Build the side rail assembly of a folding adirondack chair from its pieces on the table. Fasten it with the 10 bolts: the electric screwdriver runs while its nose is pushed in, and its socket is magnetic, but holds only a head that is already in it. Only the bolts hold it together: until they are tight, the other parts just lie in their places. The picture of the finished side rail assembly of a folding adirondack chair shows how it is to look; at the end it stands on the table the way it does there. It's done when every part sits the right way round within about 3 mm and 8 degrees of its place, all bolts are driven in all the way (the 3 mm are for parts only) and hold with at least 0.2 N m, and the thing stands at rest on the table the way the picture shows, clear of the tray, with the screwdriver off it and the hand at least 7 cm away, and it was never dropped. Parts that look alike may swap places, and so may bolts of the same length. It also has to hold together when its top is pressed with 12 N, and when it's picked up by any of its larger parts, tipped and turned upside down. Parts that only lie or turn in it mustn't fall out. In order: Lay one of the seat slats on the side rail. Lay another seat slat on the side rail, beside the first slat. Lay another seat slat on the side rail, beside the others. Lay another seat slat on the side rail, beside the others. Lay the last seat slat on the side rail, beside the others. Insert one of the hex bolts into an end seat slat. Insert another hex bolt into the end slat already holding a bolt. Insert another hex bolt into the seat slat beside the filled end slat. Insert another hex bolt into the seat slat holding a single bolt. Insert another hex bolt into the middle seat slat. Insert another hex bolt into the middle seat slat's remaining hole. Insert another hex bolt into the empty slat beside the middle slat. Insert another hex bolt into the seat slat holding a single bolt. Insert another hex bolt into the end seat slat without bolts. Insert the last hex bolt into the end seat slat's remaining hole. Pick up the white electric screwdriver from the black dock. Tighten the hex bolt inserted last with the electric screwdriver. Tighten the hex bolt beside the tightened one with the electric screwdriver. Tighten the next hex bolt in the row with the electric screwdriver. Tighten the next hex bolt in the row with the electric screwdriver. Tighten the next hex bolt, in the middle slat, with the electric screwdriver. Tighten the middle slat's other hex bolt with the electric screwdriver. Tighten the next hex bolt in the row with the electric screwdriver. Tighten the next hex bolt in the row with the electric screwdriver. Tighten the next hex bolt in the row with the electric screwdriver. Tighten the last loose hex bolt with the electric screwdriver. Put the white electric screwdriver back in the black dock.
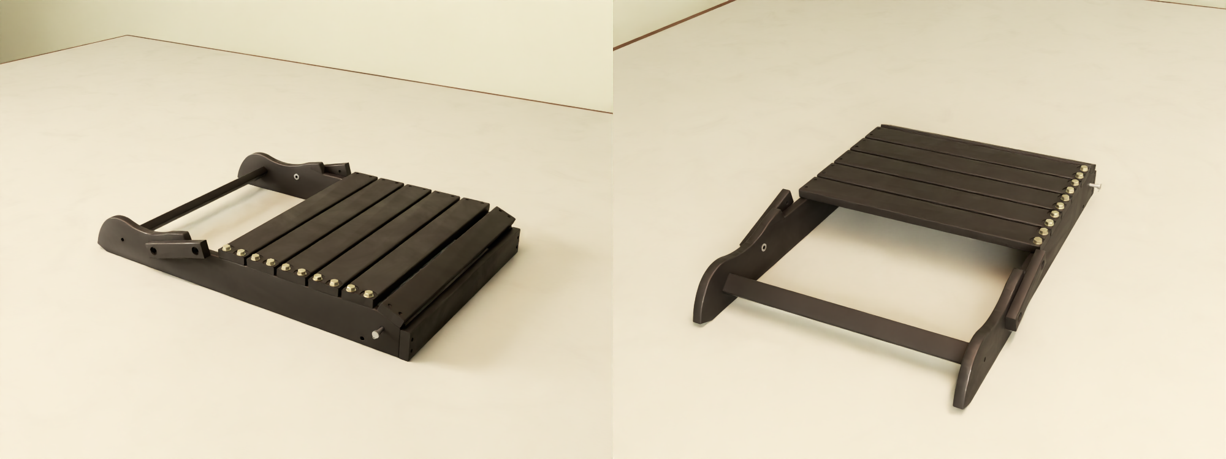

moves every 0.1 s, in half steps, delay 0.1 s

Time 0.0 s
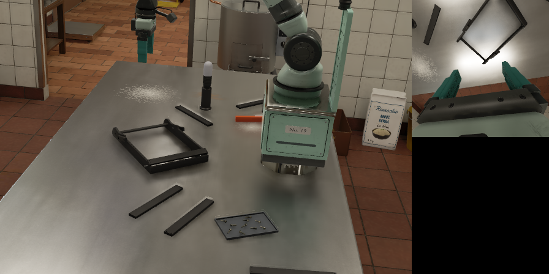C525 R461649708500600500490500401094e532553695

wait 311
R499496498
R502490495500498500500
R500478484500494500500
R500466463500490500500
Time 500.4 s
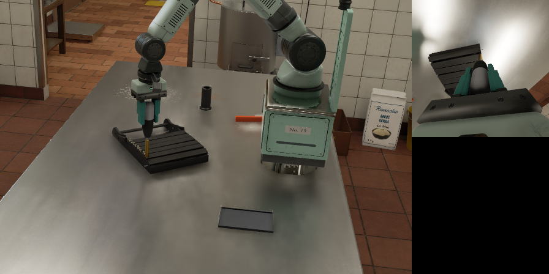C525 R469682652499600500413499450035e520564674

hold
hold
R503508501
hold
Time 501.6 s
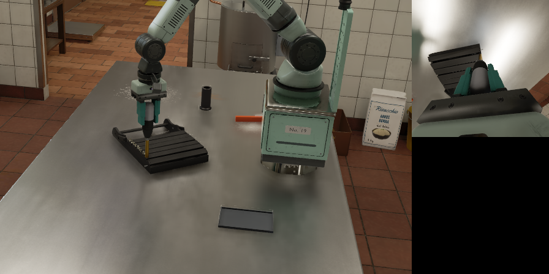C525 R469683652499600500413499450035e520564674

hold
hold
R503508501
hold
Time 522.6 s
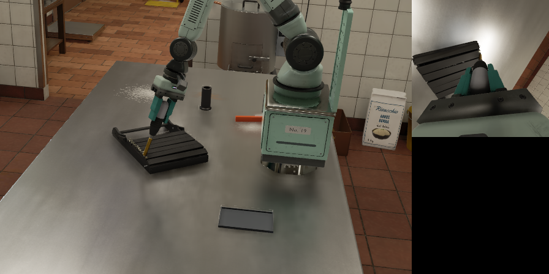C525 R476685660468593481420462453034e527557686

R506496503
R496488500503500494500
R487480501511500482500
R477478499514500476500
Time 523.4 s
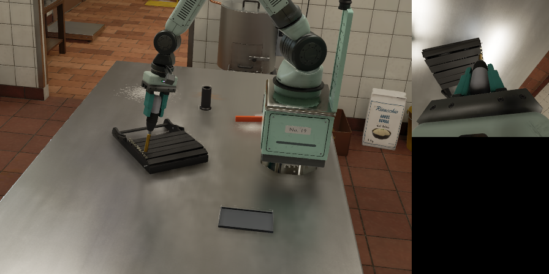C525 R470680661490599492414487450034e527558669

R477494497513500479500
R485496497509502488500
R493498499504500495500
hold
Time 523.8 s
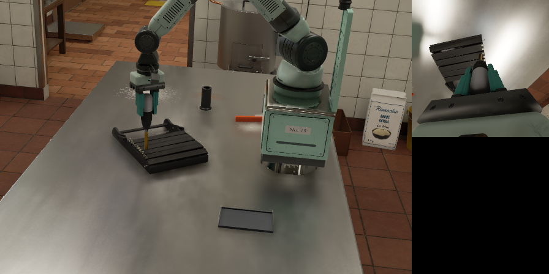C525 R467679660501600499413500450034e524563663

R500498500
hold
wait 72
R495498496
R492498491
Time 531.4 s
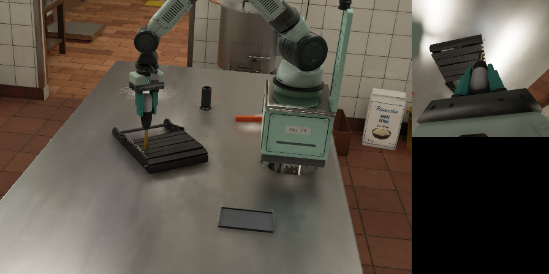C525 R467679660501600499414500450034e524563663

R491500489
R493502492
R495504496
R498506497
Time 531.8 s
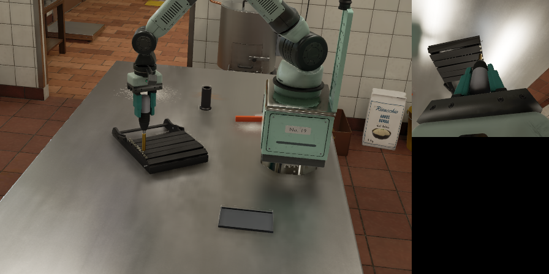C525 R465680659501600499414500450034e523564662

R498504497
R498502497
hold
hold
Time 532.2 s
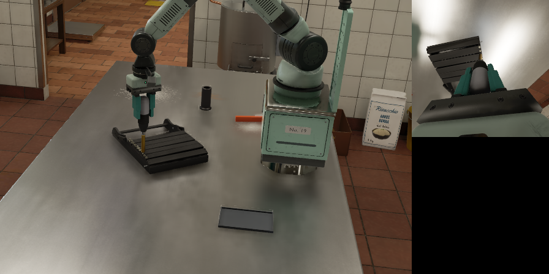C525 R465681658501600500414501450034e523565661

hold
hold
hold
hold
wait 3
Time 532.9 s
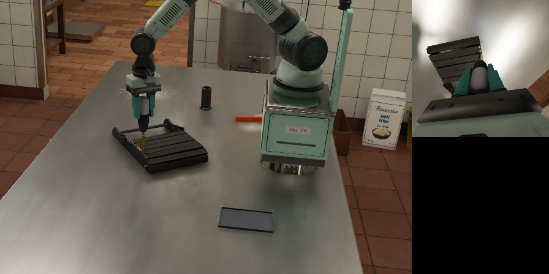C525 R465681658501600500414501450034e523565661

hold
R497500499
R497498499500500500500
hold
hold
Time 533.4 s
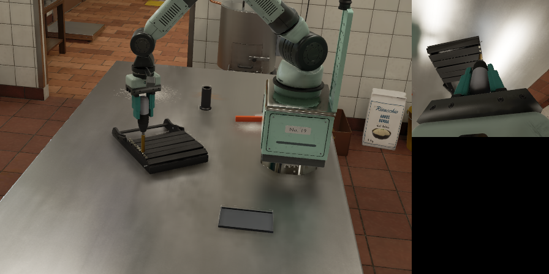C525 R465681658501600500414501450034e522565661

hold
hold
hold
hold
hold
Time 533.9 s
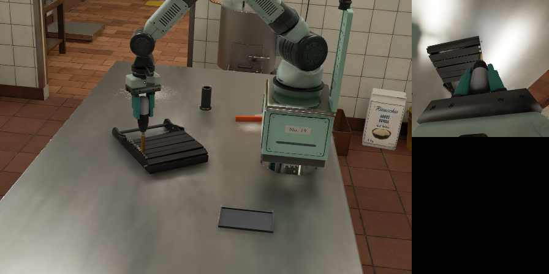C525 R465681658501600500414501450034e522565661

hold
hold
hold
hold
R499500498
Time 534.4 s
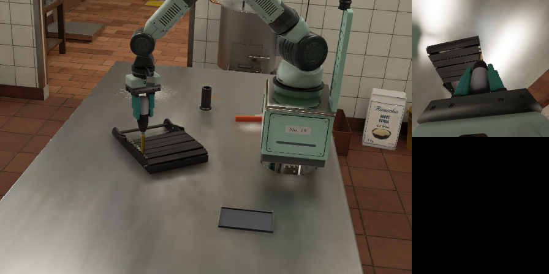C525 R465681658501600500414501450034e522565661

R500504500
R500506500
R501508502
R502510499
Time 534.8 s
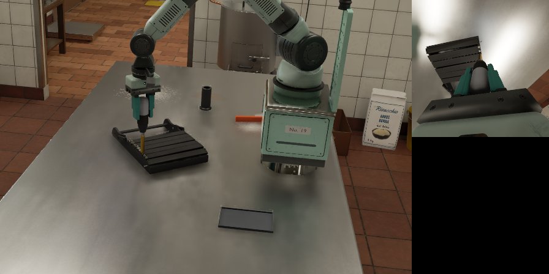C525 R464681658501600500414501450034e522566661

hold
hold
R503506501
R503508501
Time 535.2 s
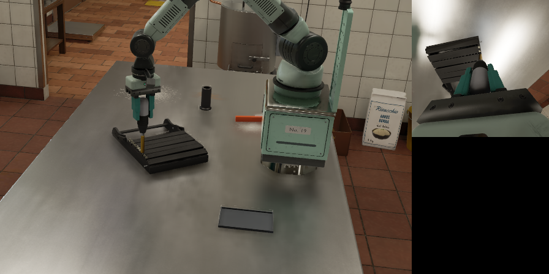C525 R464682658501600500414501450034e522566661

hold
hold
hold
R502508499
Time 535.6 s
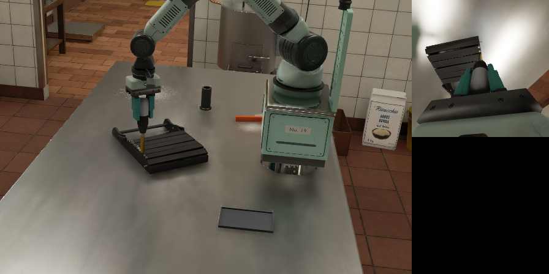C525 R465682658501600500414501450034e522566661

hold
hold
R503508501
hold
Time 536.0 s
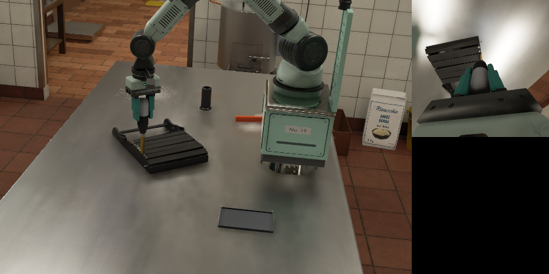C525 R465682658501600500414501450034e522566661

R503508501
hold
R502508499
hold
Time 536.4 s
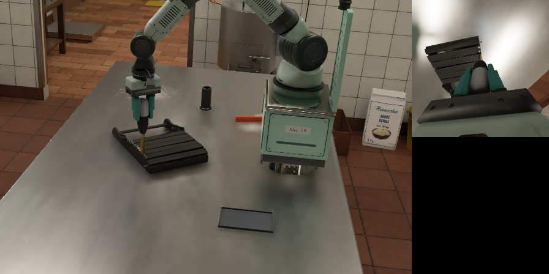C525 R465682658501600500414500450034e522566661

R502510499
R503508501
hold
R503508501
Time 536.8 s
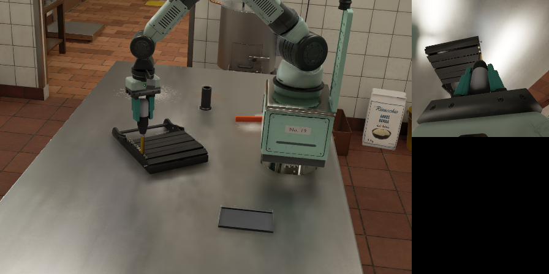C525 R465682658501600500414501450034e522566661

hold
hold
hold
hold
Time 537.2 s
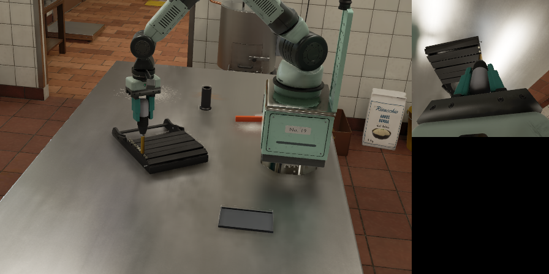C525 R465682658501600500414500450034e522566661

R502510499
hold
R502508499
hold
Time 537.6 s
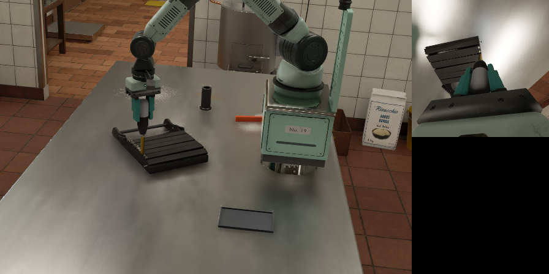C525 R465683658501600500414501450034e521566661

hold
R503508501
hold
hold
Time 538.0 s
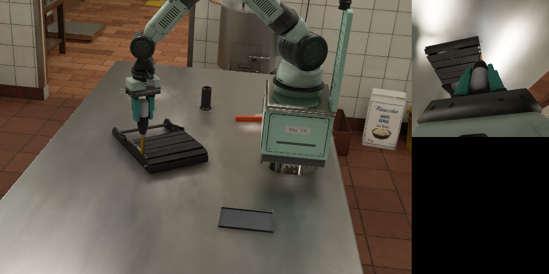C525 R465683658501600500414501450034e521566661

hold
R502508499
R502510499
hold
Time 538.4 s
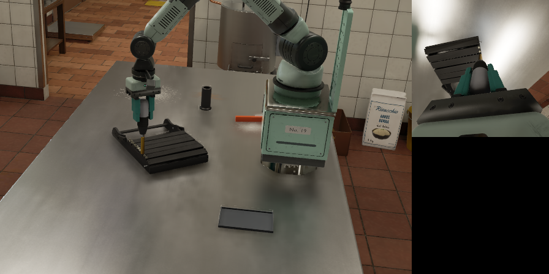C525 R465683658501600500414501450034e521566661

R503508501
hold
hold
hold
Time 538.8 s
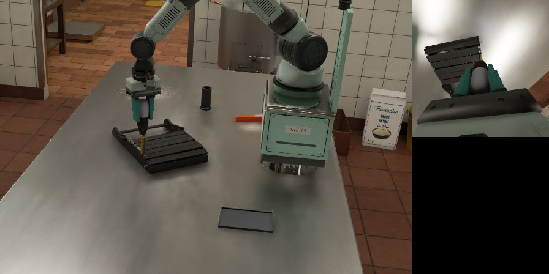C525 R465683658501600500414500450034e521566661

hold
R502508499
hold
R502510499
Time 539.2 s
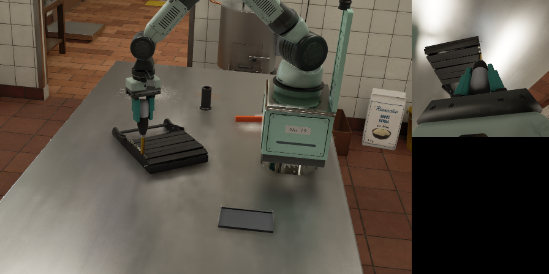C525 R465683658501600500414501450034e521567661

hold
R503508501
hold
hold
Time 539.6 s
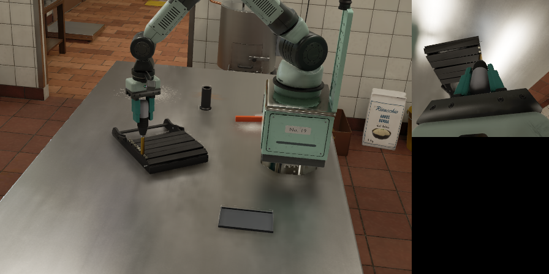C525 R465683658501600500414501449034e521567661

hold
hold
hold
hold
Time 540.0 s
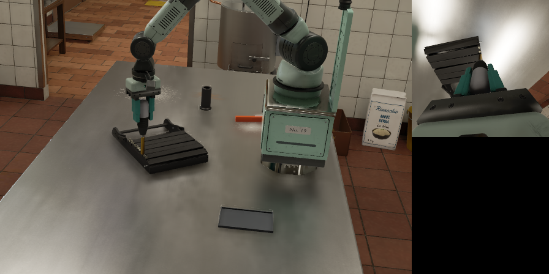C525 R465683658501600500414500450034e521567661

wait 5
R502506499
R503502501497500502500
R510500506493500508500
R520502511489500518500
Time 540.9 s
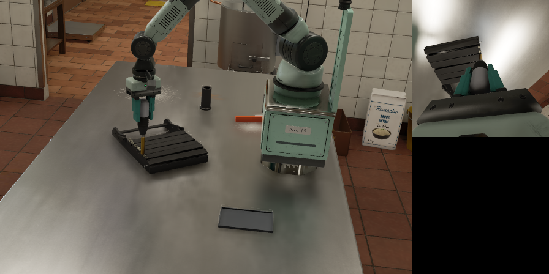C525 R465683658500600499414499449034e522566661

R528504514484500525500
R531506515482500529500
R532508516481502527500
R532508516483502526500
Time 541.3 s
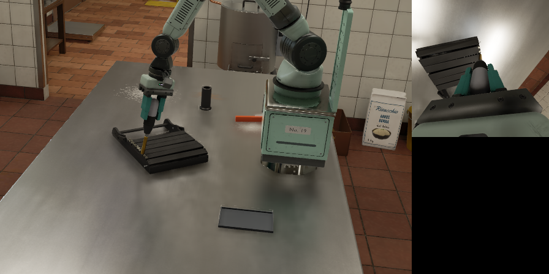C525 R471683661481597488416477451034e526559672

R528510516483500523500
R520504511489500518500
R511496507
R499490503502498496500
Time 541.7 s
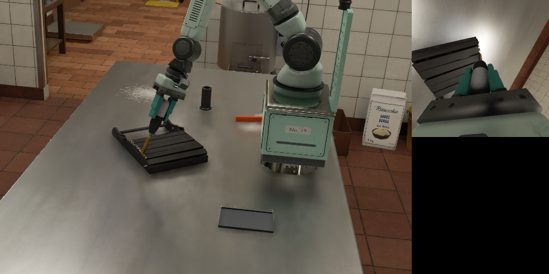C525 R475685664465591479421459454034e526558696

R487482501506500487500
R477480499511500478500
R472482495515500473500
R468486493518500471500
